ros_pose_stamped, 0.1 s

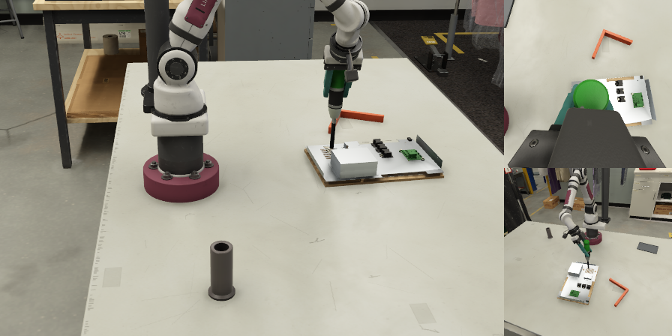R 366 102 936, 5 50 -87, 100 -10 0, 33. Camera 1 -1324 1496, 11 88 -47, 99 -11 2
pose: {position: {x: 0.3663, y: 0.1017, z: 0.9356}, orientation: {x: -0.716, y: -0.649, z: -0.190, w: 0.175}}
gripper: {position: 0.0332}

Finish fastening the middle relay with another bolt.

pose: {position: {x: 0.3663, y: 0.1017, z: 0.9326}, orientation: {x: -0.719, y: -0.646, z: -0.191, w: 0.174}}
gripper: {position: 0.0237}
